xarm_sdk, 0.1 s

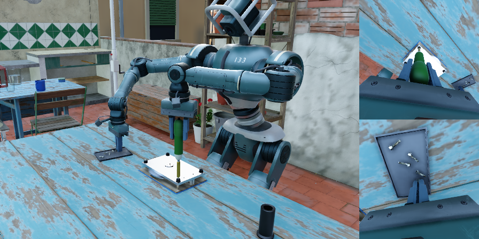R 451 -331 15, 0 0 -100, -9 -100 0, 3. L 464 100 203, 0 0 -100, 50 -87 0, 34. Base. Camera 1112 856 567, -62 -72 -30, -76 65 1
right.set_servo_cartesian([450.6, -330.5, 15.0, -179.9, -0.1, -5.4])
right.set_gripper_position(22)
left.set_servo_cartesian([464.4, 99.9, 203.0, 179.9, -0.3, 29.7])
left.set_gripper_position(264)
base.move(0.0, 0.0, 0.0)

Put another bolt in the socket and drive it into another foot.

right.set_servo_cartesian([450.6, -330.7, 14.0, -179.9, -0.1, -5.3])
right.set_gripper_position(0)
left.set_servo_cartesian([464.2, 100.0, 198.0, 180.1, -0.5, 29.7])
left.set_gripper_position(0)
